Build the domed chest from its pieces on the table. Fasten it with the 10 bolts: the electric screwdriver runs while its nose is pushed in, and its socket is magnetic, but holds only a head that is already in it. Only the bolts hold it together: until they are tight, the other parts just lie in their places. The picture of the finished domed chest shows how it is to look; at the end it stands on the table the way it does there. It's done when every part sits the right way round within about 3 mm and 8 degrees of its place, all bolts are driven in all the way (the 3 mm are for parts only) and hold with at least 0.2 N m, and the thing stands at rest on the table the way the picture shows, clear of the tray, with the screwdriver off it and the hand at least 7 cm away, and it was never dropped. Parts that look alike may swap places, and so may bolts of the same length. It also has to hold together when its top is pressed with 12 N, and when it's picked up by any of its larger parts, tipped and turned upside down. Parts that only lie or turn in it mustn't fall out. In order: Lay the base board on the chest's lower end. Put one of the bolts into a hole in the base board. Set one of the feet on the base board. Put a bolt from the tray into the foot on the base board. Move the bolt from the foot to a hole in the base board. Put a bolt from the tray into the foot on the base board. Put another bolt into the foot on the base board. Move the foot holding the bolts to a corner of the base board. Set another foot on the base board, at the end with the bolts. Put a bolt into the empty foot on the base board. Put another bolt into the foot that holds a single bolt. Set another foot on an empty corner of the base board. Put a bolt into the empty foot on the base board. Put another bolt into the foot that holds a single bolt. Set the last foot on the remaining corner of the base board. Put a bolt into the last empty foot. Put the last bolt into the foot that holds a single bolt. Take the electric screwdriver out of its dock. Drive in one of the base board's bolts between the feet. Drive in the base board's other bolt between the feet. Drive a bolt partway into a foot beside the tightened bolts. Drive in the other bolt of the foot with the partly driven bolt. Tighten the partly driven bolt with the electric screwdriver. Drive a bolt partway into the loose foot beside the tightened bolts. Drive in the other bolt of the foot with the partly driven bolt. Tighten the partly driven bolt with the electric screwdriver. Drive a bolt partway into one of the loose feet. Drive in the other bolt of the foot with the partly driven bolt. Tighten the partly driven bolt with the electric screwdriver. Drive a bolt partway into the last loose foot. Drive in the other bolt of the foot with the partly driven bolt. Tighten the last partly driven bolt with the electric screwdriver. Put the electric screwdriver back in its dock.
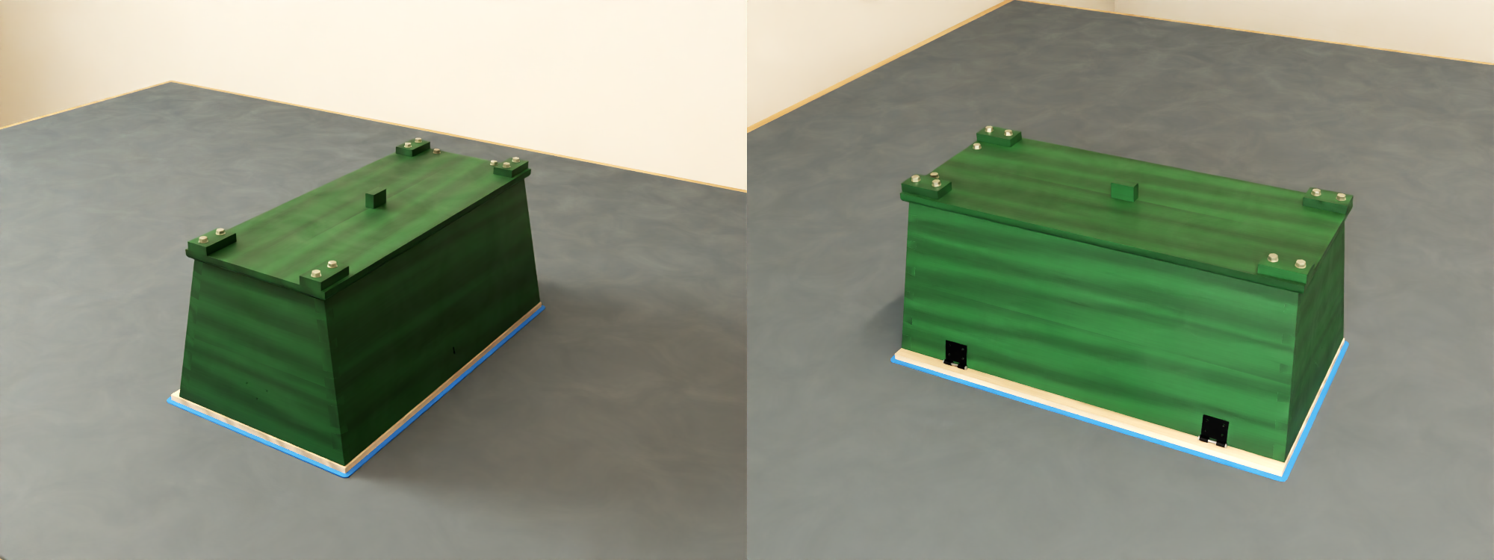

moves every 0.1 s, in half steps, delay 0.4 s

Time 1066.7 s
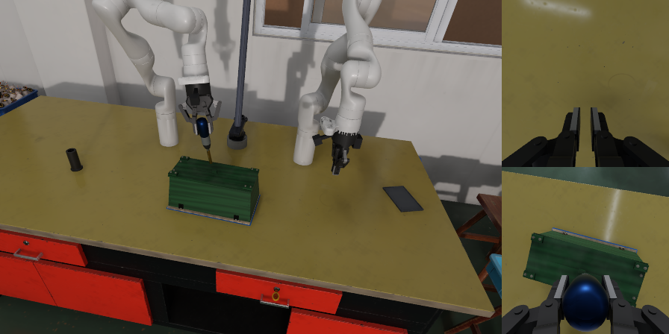C535 R462620472510597476401511505035e387540533 L576647460499600500498500600011e589529529

R394498541513546505500
R393504540511546504500
R391504538510548506500
R391506538510548506500
R389506539508546507500e498488555
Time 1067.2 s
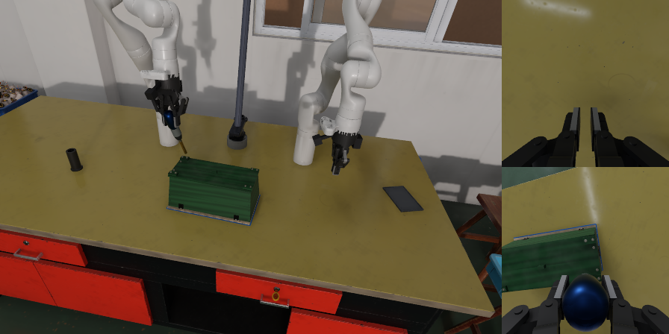C535 R437620481501599484409507541035e381535547 L576647460499600500498500600011e589529529

R387506538508546507500
R390506537507546509500
R390508537506546511500
R393510538505546510500
R393508538504546512500
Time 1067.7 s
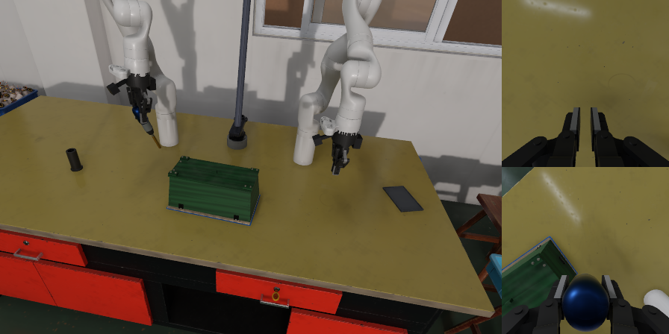C535 R406622492491599495437498578035e379530566 L576647460499600500498500600011e589529529

R394508537504546512500
R393510538503544514500
R394510541501544515500
R395510539499544515500e496500511
R391512538499544515500
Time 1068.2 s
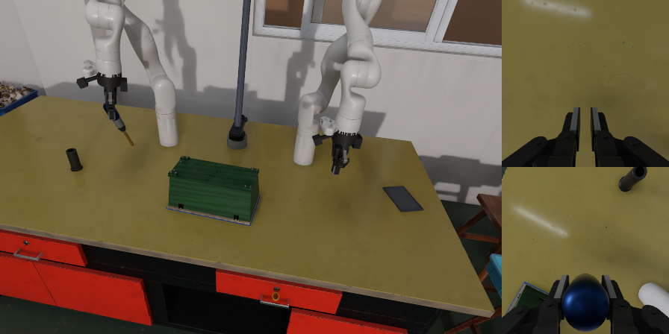C535 R380624501482598504471491595035e381528573 L576647460499600500498500600011e589529529

R392514536501544515500
R396510537499544519500
R398510536497542520500
R398512538495542519500
R407516535495538518500e472510494
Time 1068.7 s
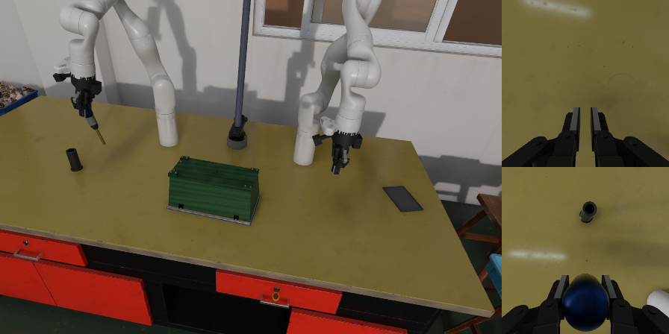C535 R352628511474596514513489599035e380528576 L576647460499600500498500600011e589529529

R424518526496530516500
R449520515498520512500
R474520505
R494518500
R501512498
